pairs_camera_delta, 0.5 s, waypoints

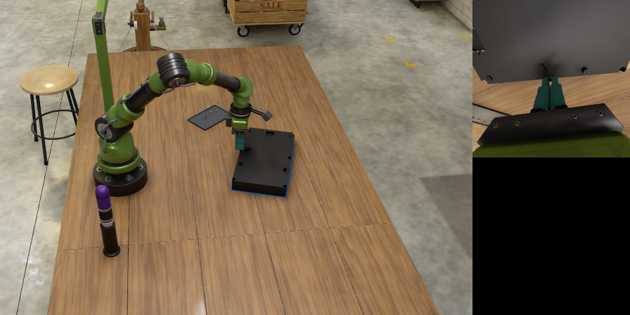R 11 -43 1816, -3 79 61, -9 61 -79, 6. Camera 1902, 3 -79 -61

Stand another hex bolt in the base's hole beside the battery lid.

position x=+0 y=+4 z=+5 rotation rx=+0.0 ry=+0.0 rz=+0.0 grip=-6
